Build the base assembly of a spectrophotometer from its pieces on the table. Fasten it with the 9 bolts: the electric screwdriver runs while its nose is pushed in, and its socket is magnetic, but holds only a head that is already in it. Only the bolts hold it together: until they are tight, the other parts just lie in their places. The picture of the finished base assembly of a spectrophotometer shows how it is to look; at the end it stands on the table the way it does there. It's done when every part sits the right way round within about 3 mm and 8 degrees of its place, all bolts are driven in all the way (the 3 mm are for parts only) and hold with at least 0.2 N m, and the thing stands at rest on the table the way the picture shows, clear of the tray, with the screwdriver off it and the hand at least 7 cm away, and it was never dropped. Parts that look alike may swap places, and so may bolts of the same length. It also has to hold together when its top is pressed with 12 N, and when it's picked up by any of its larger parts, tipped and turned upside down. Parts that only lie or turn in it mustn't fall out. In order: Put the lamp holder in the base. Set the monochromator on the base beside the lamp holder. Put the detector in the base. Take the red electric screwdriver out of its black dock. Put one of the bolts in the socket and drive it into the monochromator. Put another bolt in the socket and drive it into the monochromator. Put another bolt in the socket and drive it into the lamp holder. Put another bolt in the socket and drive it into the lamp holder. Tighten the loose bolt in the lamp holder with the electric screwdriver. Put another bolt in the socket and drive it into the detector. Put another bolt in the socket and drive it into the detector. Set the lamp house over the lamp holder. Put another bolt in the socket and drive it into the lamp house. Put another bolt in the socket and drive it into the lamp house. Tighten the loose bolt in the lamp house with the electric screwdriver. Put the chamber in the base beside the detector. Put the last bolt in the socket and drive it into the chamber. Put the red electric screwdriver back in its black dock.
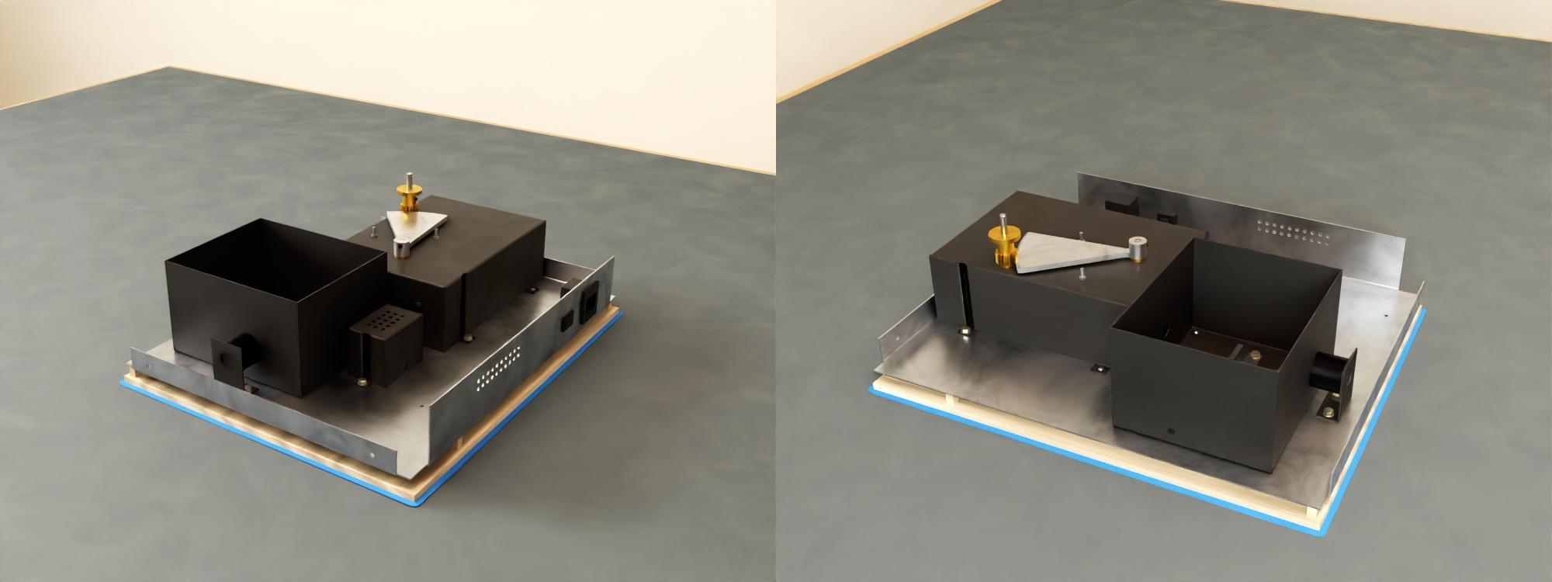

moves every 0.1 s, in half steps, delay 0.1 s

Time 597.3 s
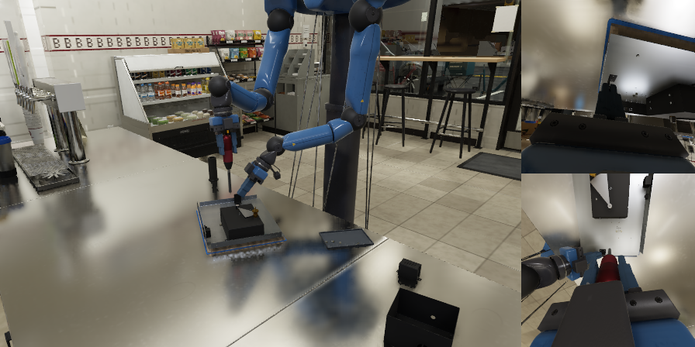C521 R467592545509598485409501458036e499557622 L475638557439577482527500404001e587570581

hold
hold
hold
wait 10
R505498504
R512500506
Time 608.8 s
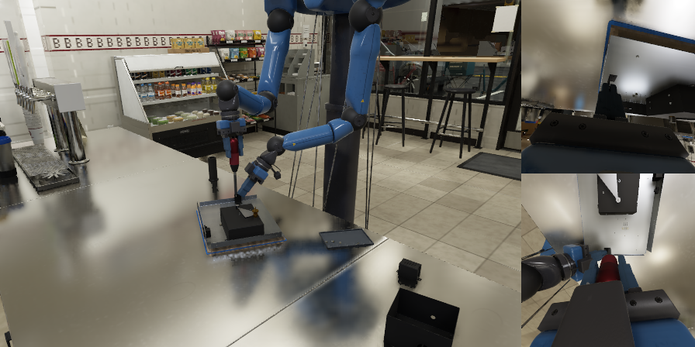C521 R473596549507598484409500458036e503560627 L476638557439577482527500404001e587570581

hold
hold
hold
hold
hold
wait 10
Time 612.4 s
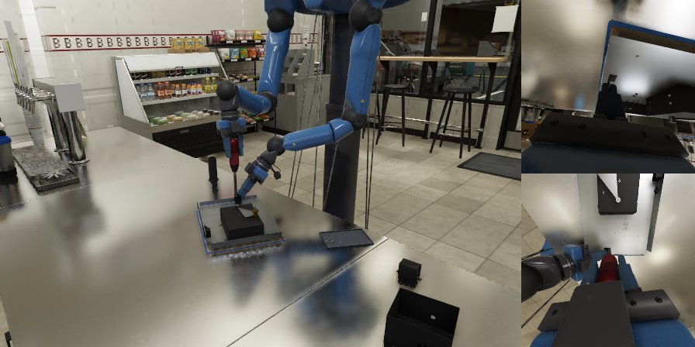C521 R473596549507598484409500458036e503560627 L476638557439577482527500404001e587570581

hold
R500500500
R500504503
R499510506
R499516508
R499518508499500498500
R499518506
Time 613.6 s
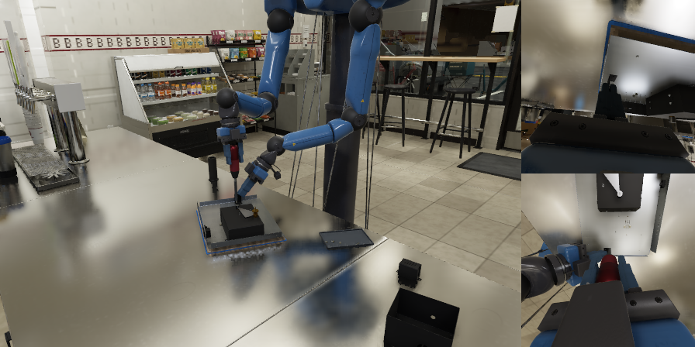C521 R472603551508598484409500458036e504562630 L476638557439577482527500404001e587570581

hold
hold
hold
hold
hold
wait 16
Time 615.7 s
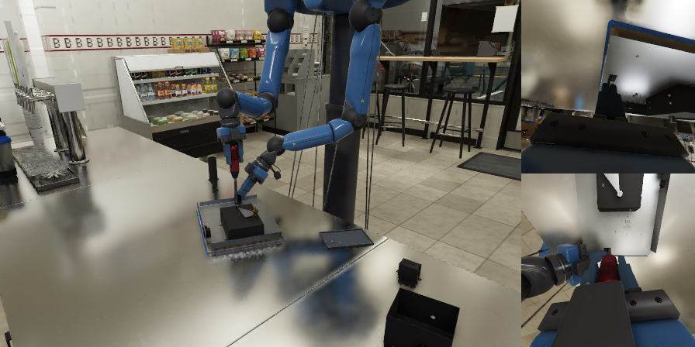C521 R472603551508598484409500458036e504562630 L476638557439577482527500404001e587570581

hold
hold
hold
hold
hold
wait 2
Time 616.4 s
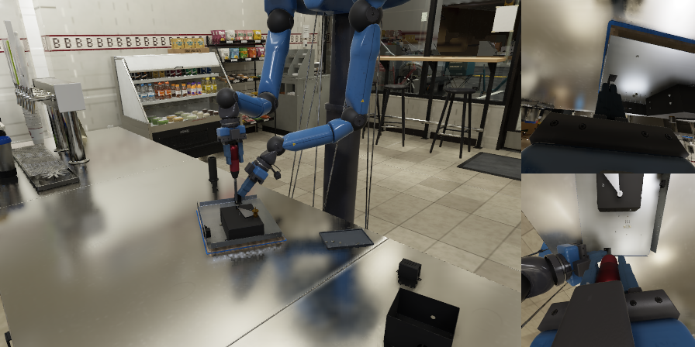C521 R472603551508598484409500458036e504562630 L476638557439577482527500404001e587570581

hold
hold
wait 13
R500498503
hold
R499500506
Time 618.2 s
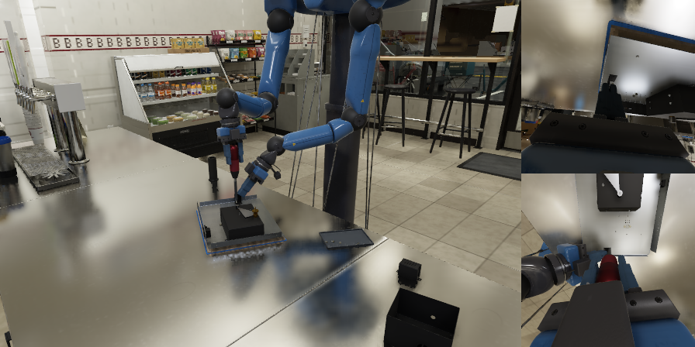C521 R472603551508598484409500458036e504562630 L476638557439577482527500404001e587570581

hold
R500502503
R500502500
R500502500
R500502500
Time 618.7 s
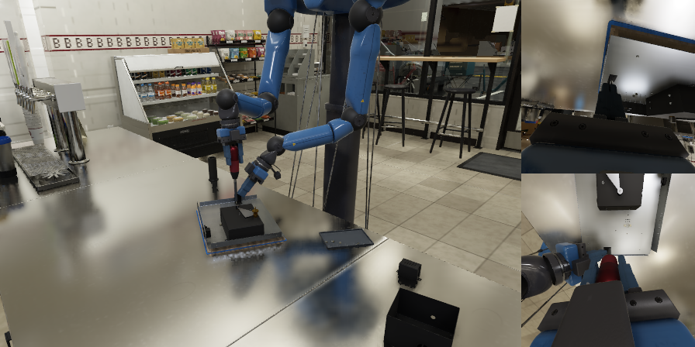C521 R472604552508598484409500458036e504562631 L476638557439577482527500404001e587570581

R500504500
R501504502
hold
R500498500
hold
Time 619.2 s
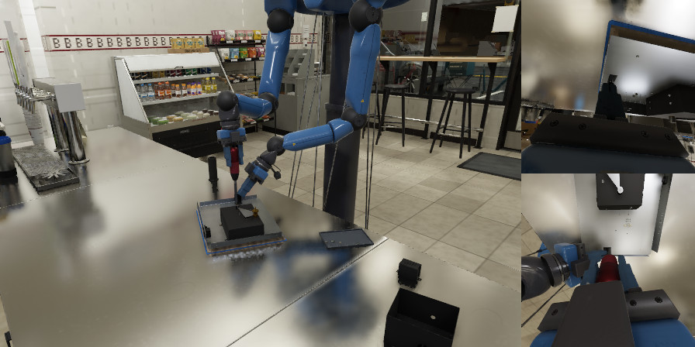C521 R472605552508598484409500458036e504562631 L476638557439577482527500404001e587570581

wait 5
R500498500
R500500500
R500502500
R500504500
R500506500
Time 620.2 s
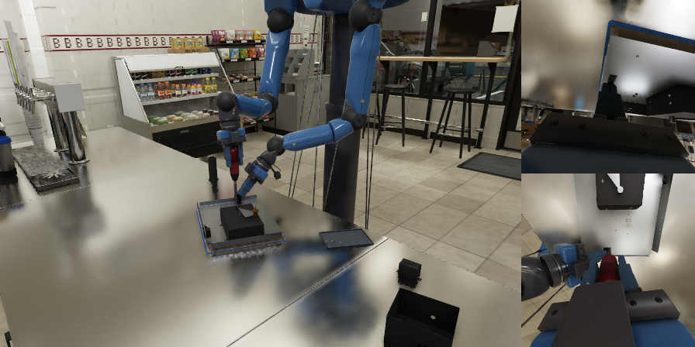C521 R472606552508598484409501458036e504562631 L476638557439577482527500404001e587570581

R501508502
R500510500
R500510500
hold
R501508502
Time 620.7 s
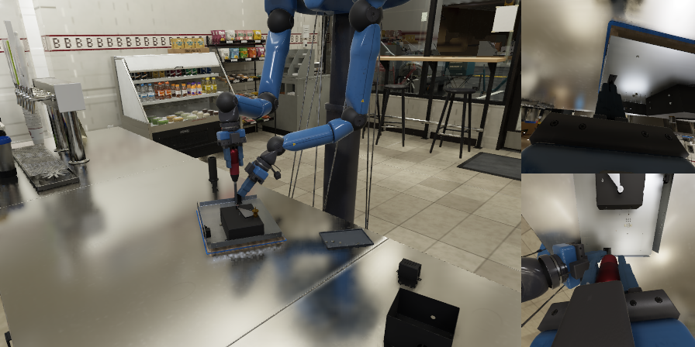C521 R472607552508598484409501458036e504562631 L476638557439577482527500404001e587570581

hold
hold
R500508500
hold
hold
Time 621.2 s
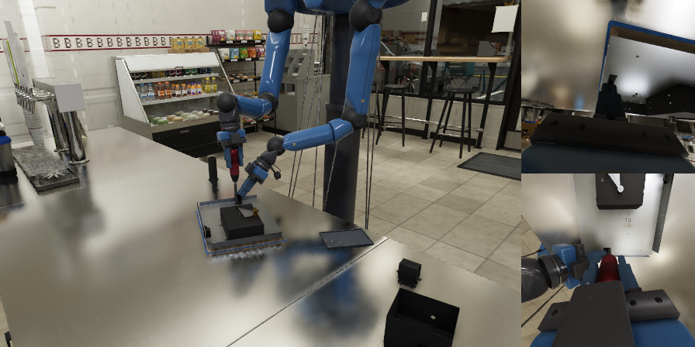C521 R472607552508598484409500458036e504562631 L476638557439577482527500404001e587570581

R501508502
hold
hold
R498508501
hold
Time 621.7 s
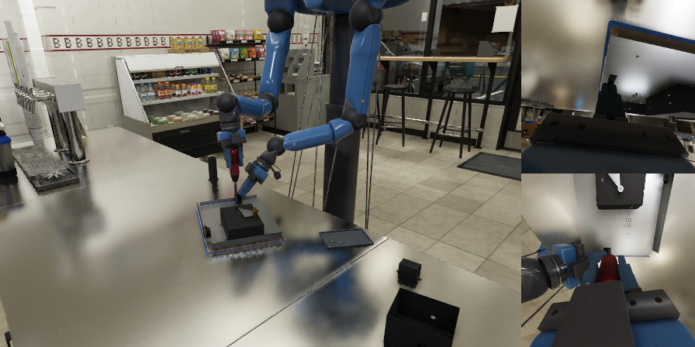C521 R472607552508598484409500458036e504562631 L476638557439577482527500404001e587570581

hold
R501508502498500501500
hold
R500508500
hold
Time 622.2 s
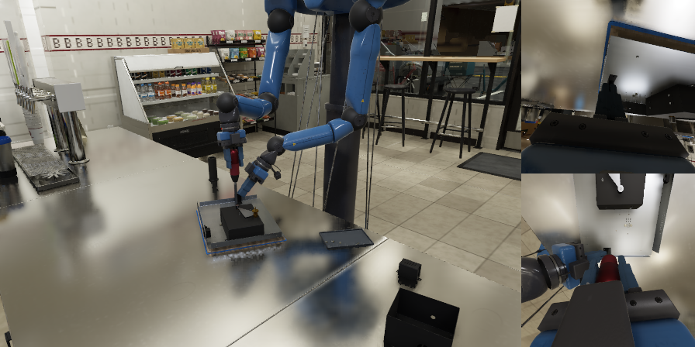C521 R472607552508598484409500458036e504562631 L476638557439577482527500404001e587570581

R500508500
hold
hold
R500508500
hold
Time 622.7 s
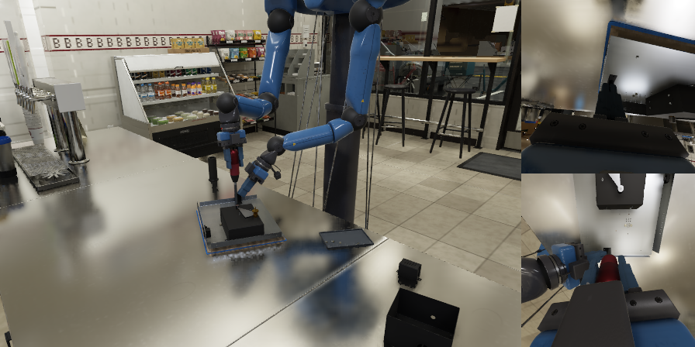C521 R472607552508598484409500458036e504562631 L476638557439577482527499404001e587570581

R500508500
hold
hold
hold
hold
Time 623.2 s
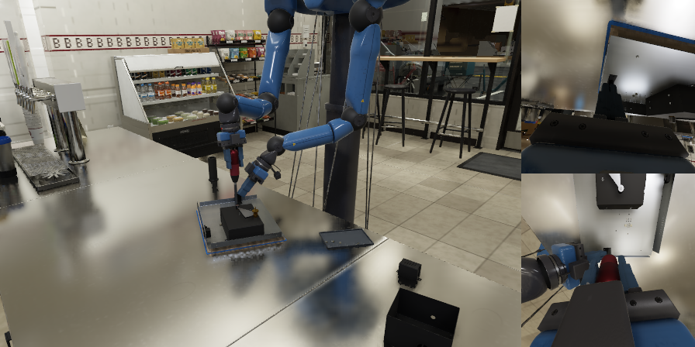C521 R472607552508598484409500457036e504562631 L476638557439577482527500404001e587570581

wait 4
R500506500
R500502500
R500498500
R500498500
R500500500
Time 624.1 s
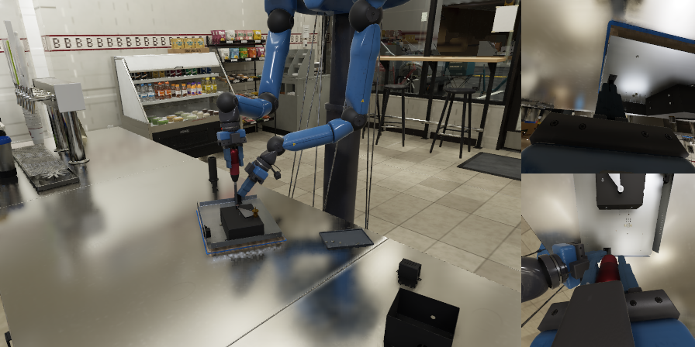C521 R472607552508598484409500458036e504562631 L476638557439577482527500404001e587570581

hold
hold
hold
hold
hold
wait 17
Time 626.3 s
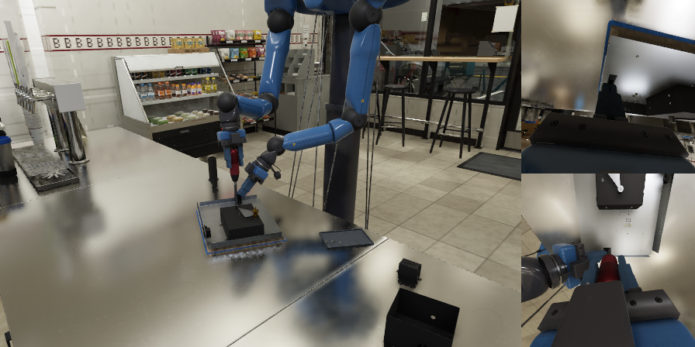C521 R472607552508598484409500458036e504562631 L476638557439577482527500404001e587570581

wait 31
R500498500 L500504500500500500515
L500504500500500500511
R499494498
R499490498
R500486497
R500484497
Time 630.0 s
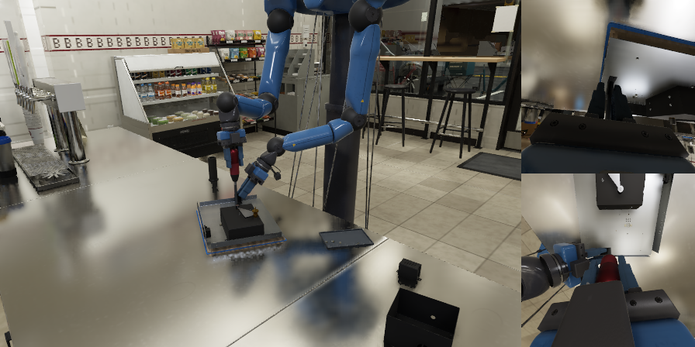C521 R472606552508598484409500458036e504562631 L476639557439577482527500404016e587570581

R502482499 L504492502
R502474499 L511484504
R503468498 L519476506
R502464496 L529466506
R499460498 L542466496494506495497
